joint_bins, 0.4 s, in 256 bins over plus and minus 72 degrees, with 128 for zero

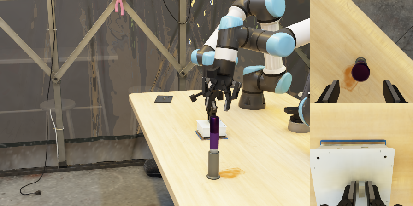R joints 33 17 111 125 90 -145, 425 -24 81, -4 -4 -100, -3 -100 4, 15. L joints -9 -8 115 120 99 36, 535 394 266, 20 19 -96, 71 -71 1, 61. Camera 979 1712 656, -16 -95 -27, -99 17 -1

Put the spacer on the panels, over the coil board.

127 123 125 120 128 130 44 128 128 128 128 128 128 181
